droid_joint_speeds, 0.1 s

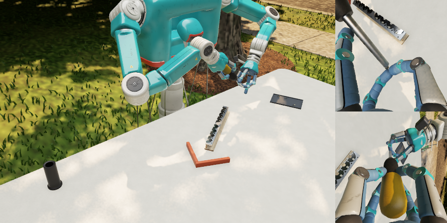R joints 42 32 -49 127 63 -65 53, 320 26 232, 4 76 -65, 86 30 41, 26, tips 0 -19 123, 21 0 123, 0 20 123, -19 0 123. L joints 31 66 -62 129 -117 38 -101, 324 155 115, 17 -65 -74, -97 -26 0, 0, tips 0 5 110, 79 0 120, 0 -6 111, -78 0 120. Torso joints 493. Base. Camera 1002 -911 734, -64 56 -53, 66 75 0

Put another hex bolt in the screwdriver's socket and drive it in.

[0.00, 0.00, 0.00, 0.00, 0.00, 0.00, 0.00, 0.91, 0.000, 0.000, 0.000, 0.000, 0.000, 0.000, 0.000, 0.000, 0.000, 0.000, 0.000, 0.000, 0.00, -0.02, 0.01, 0.02, -0.04, 0.03, 0.04, 1.00, 0.000, 0.000, 0.000, 0.000, 0.000, 0.000, 0.000, 0.000, 0.000, 0.010, 0.000, 0.004, 0.000, 0.000, 0.000, 0.00]
